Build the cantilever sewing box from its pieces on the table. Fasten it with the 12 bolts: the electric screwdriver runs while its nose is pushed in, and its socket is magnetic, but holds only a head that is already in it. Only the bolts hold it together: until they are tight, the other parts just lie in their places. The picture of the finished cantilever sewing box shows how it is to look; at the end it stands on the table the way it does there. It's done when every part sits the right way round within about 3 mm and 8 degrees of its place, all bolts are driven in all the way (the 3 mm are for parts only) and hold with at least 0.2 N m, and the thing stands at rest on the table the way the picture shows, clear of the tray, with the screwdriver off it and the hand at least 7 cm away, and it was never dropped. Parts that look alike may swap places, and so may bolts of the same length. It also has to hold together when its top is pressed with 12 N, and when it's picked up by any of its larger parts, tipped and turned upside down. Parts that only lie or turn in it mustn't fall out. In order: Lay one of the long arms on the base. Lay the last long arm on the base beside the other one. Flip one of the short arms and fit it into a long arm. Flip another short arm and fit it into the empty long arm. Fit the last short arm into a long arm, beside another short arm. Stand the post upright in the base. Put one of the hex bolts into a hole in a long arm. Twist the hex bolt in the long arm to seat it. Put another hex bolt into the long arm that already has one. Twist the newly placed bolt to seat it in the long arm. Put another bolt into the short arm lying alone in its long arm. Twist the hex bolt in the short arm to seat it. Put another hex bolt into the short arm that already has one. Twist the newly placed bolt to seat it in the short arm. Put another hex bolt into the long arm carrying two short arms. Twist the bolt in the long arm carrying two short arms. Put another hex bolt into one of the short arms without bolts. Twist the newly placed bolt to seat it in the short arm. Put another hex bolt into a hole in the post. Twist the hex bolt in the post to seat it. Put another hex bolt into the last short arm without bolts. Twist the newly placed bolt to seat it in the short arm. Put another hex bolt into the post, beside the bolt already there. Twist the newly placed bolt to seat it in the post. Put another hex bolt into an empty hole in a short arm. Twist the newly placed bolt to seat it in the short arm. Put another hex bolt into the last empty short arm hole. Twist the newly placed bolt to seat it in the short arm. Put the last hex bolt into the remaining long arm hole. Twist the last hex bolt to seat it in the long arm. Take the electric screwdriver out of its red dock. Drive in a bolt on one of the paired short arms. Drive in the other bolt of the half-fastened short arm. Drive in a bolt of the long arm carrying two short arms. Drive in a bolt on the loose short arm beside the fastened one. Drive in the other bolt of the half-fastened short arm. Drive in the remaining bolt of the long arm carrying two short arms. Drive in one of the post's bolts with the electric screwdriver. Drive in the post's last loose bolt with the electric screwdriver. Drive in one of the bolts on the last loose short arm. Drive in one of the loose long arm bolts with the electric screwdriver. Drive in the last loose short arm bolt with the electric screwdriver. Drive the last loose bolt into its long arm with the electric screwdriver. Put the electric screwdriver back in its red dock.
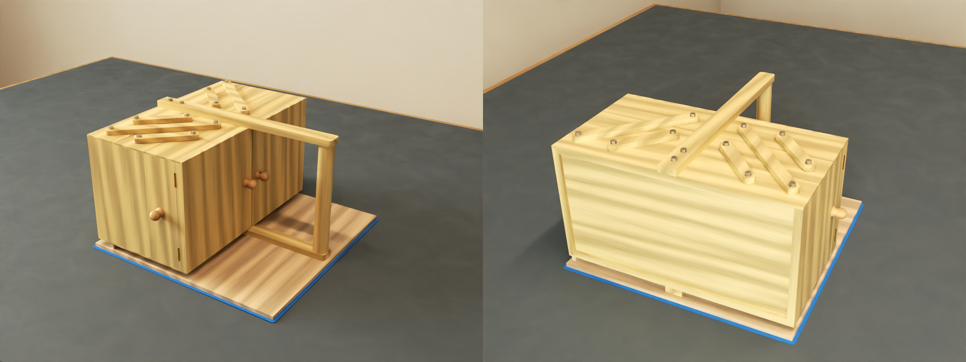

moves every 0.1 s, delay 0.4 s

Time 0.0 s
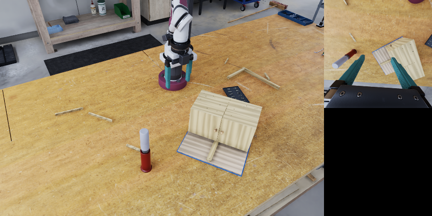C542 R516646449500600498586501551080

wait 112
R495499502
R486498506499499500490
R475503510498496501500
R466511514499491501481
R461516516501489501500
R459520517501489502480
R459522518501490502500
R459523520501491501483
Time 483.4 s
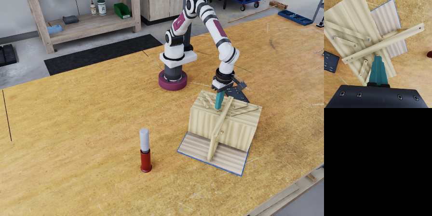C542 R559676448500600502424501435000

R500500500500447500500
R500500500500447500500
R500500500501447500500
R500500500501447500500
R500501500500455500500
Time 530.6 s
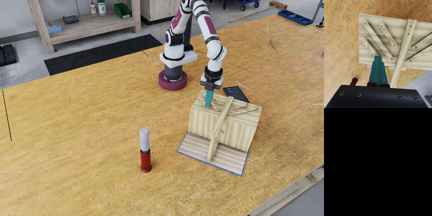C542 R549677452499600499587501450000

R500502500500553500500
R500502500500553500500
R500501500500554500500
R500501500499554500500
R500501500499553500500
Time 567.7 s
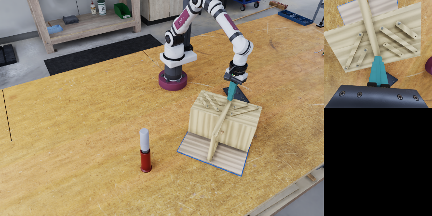C542 R575676463502600501437501578000

R500502501500554500500
R500502501500553500500
R500502500500553500500
R500502500500554500500
R500502500500554500500
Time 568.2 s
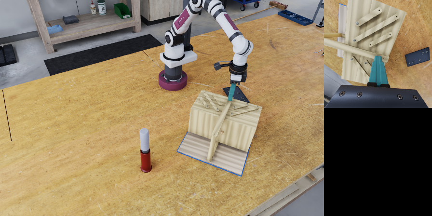C542 R576676463501600499534501594000

R500502501500553499500
R500502501500553499500
R500502500500554500500
R500502500501554500500
R500502500500554499500
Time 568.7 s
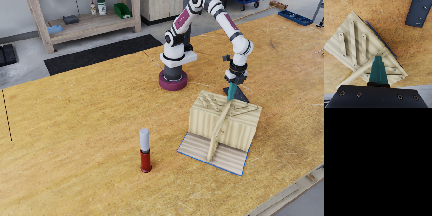C542 R575676462499600498598502521000

R500502500500553499500
R500502500500553500500
R500501500500554500500
R500501500500554500500
R500501500500553500500
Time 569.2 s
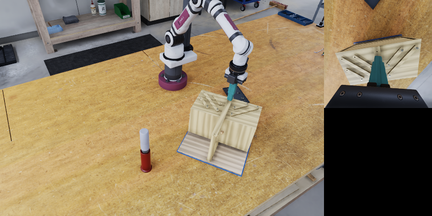C542 R575676462498600499569501428000

R500501500500553500500
R500501500499553500500
R500501500499553500500
R500502500500543500500
R500502500500522500500
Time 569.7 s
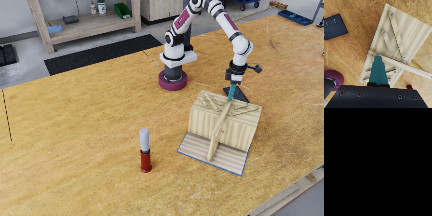C542 R574676463498600502475501403000

hold
hold
hold
hold
hold
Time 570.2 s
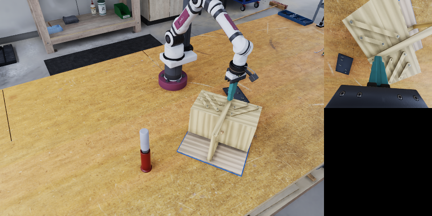C542 R574676463500600502414501449000

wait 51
R500501500
R502495502499497500500
R504489505497493501500
R508490509493483504500
R513496512491473507500
R514501514490467510500
R513504514489464511514
R513505515490463511508
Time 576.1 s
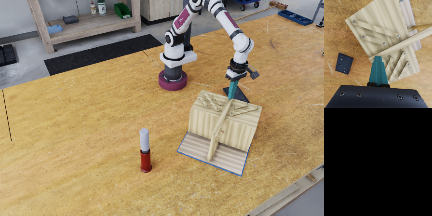C542 R575675464500600500415500448000

R513506515491463511500
R513507516492462512500
R514508517493461512500
R513509518493461512500
R513510518494461512507
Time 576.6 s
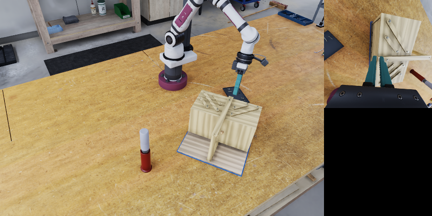C542 R582675471489596475465473410014

R513511519495461512500
R513511520495460512500
R513511521495460512500
R512512522496460512500
R512514523497460512500
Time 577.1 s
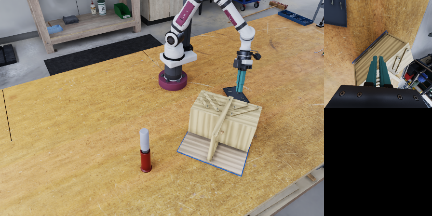C542 R590679481494588454541460418006

R512515523497460511500
R511516524498460511500
R510516524498461511500
R509516524498461510500
R509517525499460510500
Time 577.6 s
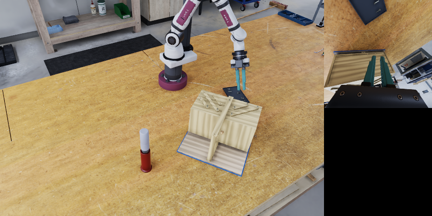C542 R597686492513584447593471477013

R508518525500460510500
R507518524500461509500
R506518524500461508500
R506518524500461508500
R505519522501461508500
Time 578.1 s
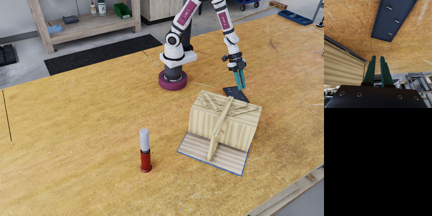C542 R603695506532586461585492551013

R505519521501462507500
R504522521502465507500
R503526520502470507500
R502522512502482505500
R502513504501494502500
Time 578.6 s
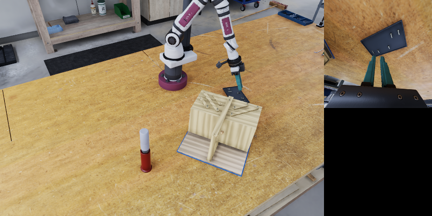C542 R606705520536592487527503596013

R501506500
hold
hold
hold
hold
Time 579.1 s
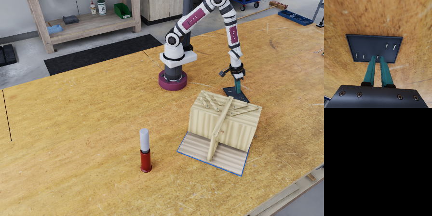C542 R607716529528596504483501599013

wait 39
R501503500
R502505500
R501505500
R500504500
hold
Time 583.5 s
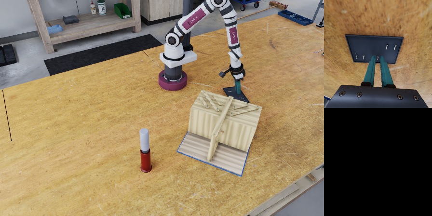C542 R608717529529596504483501599013

hold
hold
R500501500500500500487
hold
hold
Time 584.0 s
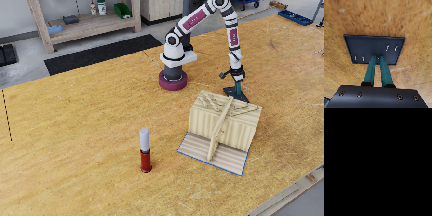C542 R608719528529596504483501599013

hold
hold
hold
hold
hold
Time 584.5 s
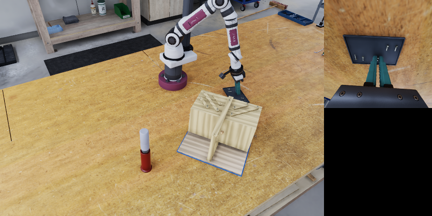C542 R608719529529596504483501599006

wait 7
R500499500
R500495500
R500484499499500498500
R500470498498500495500
R500458496496499493500
R499453492493499491500
R498451486489497490500
R496452481484494489500
R493458477480492491500
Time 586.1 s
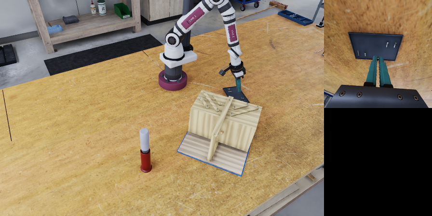C542 R608712528532595502484503599006

R495475482484494495500
R498491492
R500499498
hold
hold
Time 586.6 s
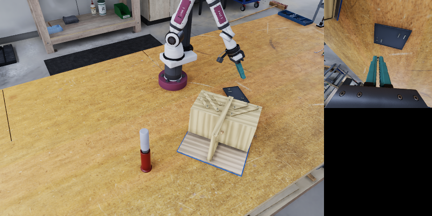C542 R606686520550585484478530593006

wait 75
R500499499
R497492493496500498500
R494483486491499497500
R490481477483495500500
R487483469475492504500
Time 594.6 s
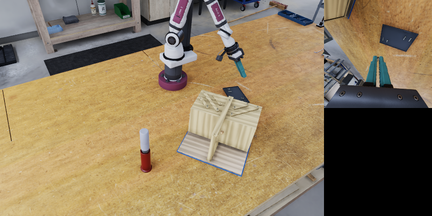C542 R605683518552583480477536590006

R483486463471492509500
R480488460469493513500
R477489458470494517500
R475490458471495520500
R474492459473497523500
